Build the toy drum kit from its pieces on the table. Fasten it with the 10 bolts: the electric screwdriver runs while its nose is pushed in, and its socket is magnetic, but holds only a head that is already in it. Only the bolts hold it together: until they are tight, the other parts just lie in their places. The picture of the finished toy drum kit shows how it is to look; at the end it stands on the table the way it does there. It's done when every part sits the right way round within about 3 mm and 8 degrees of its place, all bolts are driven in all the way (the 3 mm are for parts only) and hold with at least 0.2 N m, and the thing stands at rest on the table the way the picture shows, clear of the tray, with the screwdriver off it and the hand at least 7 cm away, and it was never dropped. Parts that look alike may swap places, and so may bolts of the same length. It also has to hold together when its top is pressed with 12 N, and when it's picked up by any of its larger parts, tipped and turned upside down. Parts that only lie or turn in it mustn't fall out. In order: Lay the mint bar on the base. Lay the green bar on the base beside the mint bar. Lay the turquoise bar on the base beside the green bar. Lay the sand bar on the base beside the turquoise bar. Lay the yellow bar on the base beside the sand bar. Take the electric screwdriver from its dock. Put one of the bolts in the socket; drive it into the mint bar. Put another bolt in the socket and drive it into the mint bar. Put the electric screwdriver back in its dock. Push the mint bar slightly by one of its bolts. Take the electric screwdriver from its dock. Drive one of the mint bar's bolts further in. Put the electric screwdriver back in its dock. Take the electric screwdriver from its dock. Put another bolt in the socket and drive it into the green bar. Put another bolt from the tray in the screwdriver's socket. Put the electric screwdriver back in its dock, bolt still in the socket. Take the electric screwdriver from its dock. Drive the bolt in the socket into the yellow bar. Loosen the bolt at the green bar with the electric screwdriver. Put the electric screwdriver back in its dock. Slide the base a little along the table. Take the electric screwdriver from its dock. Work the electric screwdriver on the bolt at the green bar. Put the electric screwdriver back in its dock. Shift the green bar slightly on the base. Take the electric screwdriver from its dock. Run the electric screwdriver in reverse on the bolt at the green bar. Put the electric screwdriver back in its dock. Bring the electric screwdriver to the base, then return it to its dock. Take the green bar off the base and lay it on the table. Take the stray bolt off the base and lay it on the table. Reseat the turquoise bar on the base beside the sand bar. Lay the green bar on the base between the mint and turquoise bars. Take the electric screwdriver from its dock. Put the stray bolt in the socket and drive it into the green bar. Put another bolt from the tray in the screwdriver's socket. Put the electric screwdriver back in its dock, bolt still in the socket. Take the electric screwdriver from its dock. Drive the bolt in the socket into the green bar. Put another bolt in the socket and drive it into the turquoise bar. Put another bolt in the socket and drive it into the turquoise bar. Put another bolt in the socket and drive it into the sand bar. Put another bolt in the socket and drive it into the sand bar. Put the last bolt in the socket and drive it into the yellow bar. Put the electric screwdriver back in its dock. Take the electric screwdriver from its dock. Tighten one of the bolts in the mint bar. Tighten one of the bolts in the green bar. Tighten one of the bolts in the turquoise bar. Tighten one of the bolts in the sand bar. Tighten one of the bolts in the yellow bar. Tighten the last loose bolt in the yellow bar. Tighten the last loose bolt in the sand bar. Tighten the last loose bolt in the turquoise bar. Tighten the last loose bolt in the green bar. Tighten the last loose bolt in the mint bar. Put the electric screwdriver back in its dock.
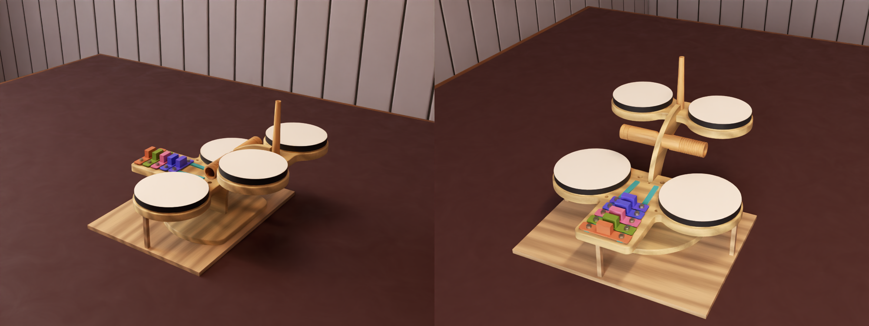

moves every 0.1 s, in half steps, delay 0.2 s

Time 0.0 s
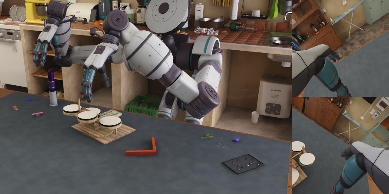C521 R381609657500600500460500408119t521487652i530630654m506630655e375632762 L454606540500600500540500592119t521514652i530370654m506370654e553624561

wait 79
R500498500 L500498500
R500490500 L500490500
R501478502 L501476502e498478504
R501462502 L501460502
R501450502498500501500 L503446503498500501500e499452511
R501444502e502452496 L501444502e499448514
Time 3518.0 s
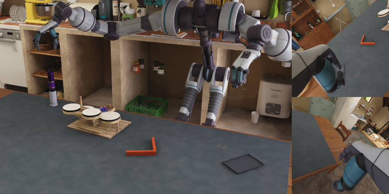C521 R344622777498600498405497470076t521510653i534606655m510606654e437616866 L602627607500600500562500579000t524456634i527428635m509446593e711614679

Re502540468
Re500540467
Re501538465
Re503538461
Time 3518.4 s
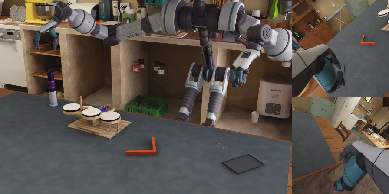C521 R344622777498600497405497470076t521510653i534606655m510606654e438625859 L602627607500600500562500579000t524456634i527428635m509446593e711614679

Re501528470
hold
hold
hold
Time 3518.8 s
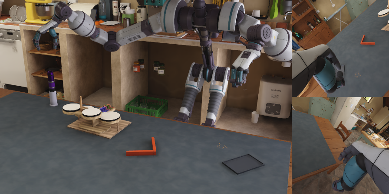C521 R344622776498600497405497470076t521510653i534606655m510606654e438631853 L602627607500600500562500579000t524456634i527428635m509446593e711614679

hold
hold
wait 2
R502500492
R504500482500498500500
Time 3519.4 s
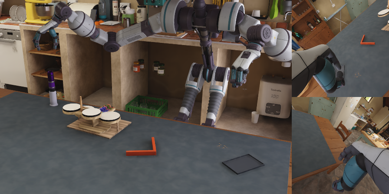C521 R344622777498600498405497470076t521510653i534606655m510606654e438631853 L602627607500600500562500579000t524456634i527428635m509446593e711614679

R508500464500494500500
R514498447500492500500
R522500429500490500500
R529500414501488498500
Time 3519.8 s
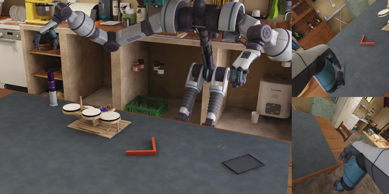C521 R345622771498600498405497468076t521510653i534606655m510606654e436629851 L602627607500600500562500579000t524456634i527428635m509446593e711614679

R527502409501486498500
R524502412500486500500
R525504410500486500500
R529504405498486499500
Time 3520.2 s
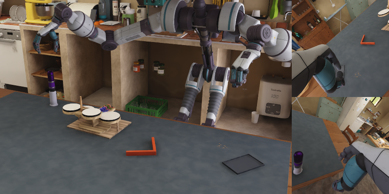C521 R351622752499600499409498459076t521510653i534606655m510606654e433626844 L602627607500600500562500579000t524456634i527428635m509446593e711614679

R530502404498486499500
R531502406500486500500
R527504413500486500500
R524514421498488499500
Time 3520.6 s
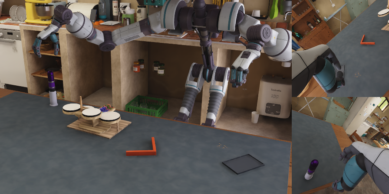C521 R356623734499600500413499451076t521510653i534606655m510606654e430626831 L602627607500600500562500579000t524456634i527428635m509446593e711614679

R516526437498490499500
R513536453500490500500
R509532471
R507526486500496500500
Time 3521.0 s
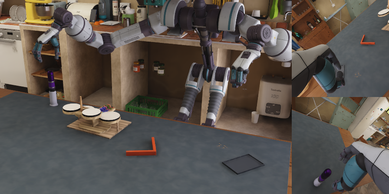C521 R361627719500600500417500444076t521510653i534606655m510606654e430629821 L602627607500600500562500579000t524456634i527428635m509446593e711614679

R502514496
hold
R500500500
hold
